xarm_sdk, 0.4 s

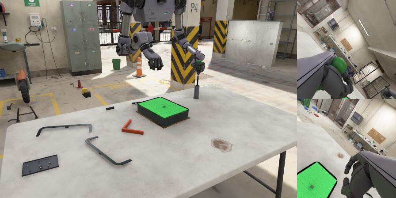R 401 -269 319, 8 2 -100, 98 17 9, 1, tips 15 35 109, 22 58 110, 5 44 74, -11 40 66, -27 38 60. L 324 155 281, 24 -97 5, -97 -24 -3, 0, tips 13 -24 123, 19 -30 116, 5 -43 77, -11 -39 75, -27 -36 72. Base. Camera 1438 -1038 641, -77 53 -37, 57 82 -1
right.set_servo_cartesian([400.9, -269.0, 319.4, 175.1, -0.2, 100.0])
right.set_gripper_position(12)
right.move_thumb(15.4, 34.7, 108.6)
right.move_index(21.9, 58.2, 109.6)
right.move_middle(5.0, 43.8, 74.0)
right.move_ring(-11.3, 40.1, 66.2)
right.move_little(-27.0, 37.5, 59.7)
left.set_servo_cartesian([324.1, 155.3, 281.4, -32.4, -86.5, 136.3])
left.set_gripper_position(0)
left.move_thumb(13.3, -24.4, 123.3)
left.move_index(19.1, -30.4, 116.1)
left.move_middle(5.0, -43.4, 76.7)
left.move_ring(-11.0, -39.0, 74.6)
left.move_little(-26.6, -36.5, 72.2)
base.move(0.0, 0.0, 0.0)

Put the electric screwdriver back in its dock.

right.set_servo_cartesian([401.1, -268.9, 319.5, 175.0, -0.2, 100.0])
right.set_gripper_position(11)
right.move_thumb(15.5, 34.6, 108.9)
right.move_index(22.1, 57.6, 109.7)
right.move_middle(5.0, 43.8, 74.1)
right.move_ring(-11.5, 39.6, 66.3)
right.move_little(-27.3, 37.3, 59.0)
left.set_servo_cartesian([324.4, 156.1, 270.4, -35.9, -86.8, 139.8])
left.move_thumb(18.1, -41.0, 118.8)
left.move_index(18.1, -13.7, 101.0)
left.move_middle(5.0, -42.7, 73.2)
left.move_ring(-11.0, -40.2, 66.4)
left.move_little(-27.6, -37.6, 59.3)
